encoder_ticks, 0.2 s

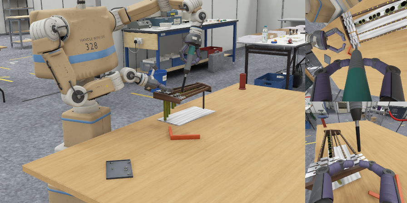R joints 14 -6 -57 96 10 -44 94, 401 149 179, 63 65 -41, 72 -70 0, 10, tips 0 -13 130, 0 13 131. L joints 115 25 -119 68 -71 46 11, 461 223 297, -12 -33 -93, 56 76 -34, 24, tips 0 21 130, 0 -19 131. Torso joints 543. Base. Camera 1088 -1554 640, -40 87 -27, 91 41 -3
2202,1976,1395,3139,2165,1553,3121,10,0,-13,130,0,13,131,3351,2329,698,2820,1235,2570,2168,24,0,21,130,0,-19,131,543,0,0,2048

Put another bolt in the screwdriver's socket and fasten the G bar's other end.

2209,1986,1392,3150,2158,1545,3113,10,0,-13,130,0,13,131,3365,2337,706,2852,1232,2553,2196,9,0,8,123,0,1,119,541,0,0,2048
